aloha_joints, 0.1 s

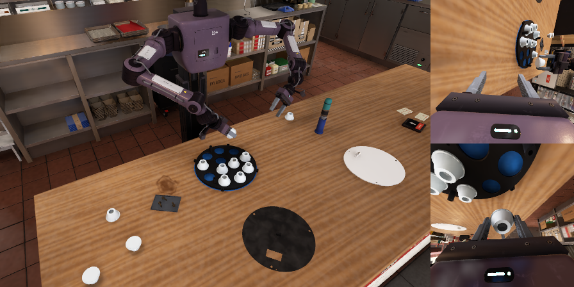R joints 85 49 -108 97 -38 25 43, 483 -80 120, -5 68 -74, -99 -13 -6, 54. L joints 63 79 -87 105 -37 27 -57, 458 231 127, 19 -73 -66, -1 -68 74, 70. Torso joints 729. Base. Camera 1357 -681 928, -66 39 -64, 51 86 0
[1.097, 1.376, -1.511, 1.830, -0.643, 0.467, -0.997, 0.63, 1.479, 0.861, -1.882, 1.685, -0.665, 0.437, 0.754, 0.49, 0.729, 0.000, 0.000, 0.000]

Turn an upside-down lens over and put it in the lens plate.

[1.223, 1.383, -1.597, 1.822, -0.790, 0.390, -1.058, 0.63, 1.536, 0.818, -1.919, 1.703, -0.770, 0.334, 0.773, 0.42, 0.730, 0.000, 0.000, 0.000]
